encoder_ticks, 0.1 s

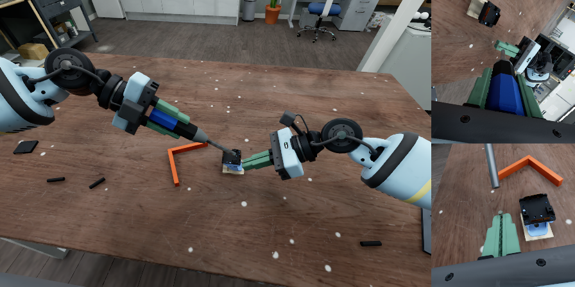R joints 94 39 -73 99 -69 50 -52, 506 -28 855, -5 83 -55, 100 6 -1, 2. L joints 109 57 -76 107 -52 54 -126, 505 133 967, 2 -85 -53, 31 -50 81, 33. Torso joints 356. Base. Head 8 48. Camera 210 12 1255, 66 9 -74, 14 -99 0
3113,2497,1216,3172,1267,2620,1451,2,3286,2700,1181,3261,1454,2658,619,33,356,0,0,2048,2138,2595

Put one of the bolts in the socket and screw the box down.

3100,2482,1224,3167,1264,2590,1455,0,3235,2722,1201,3264,1495,2630,565,0,356,0,0,2048,2138,2595
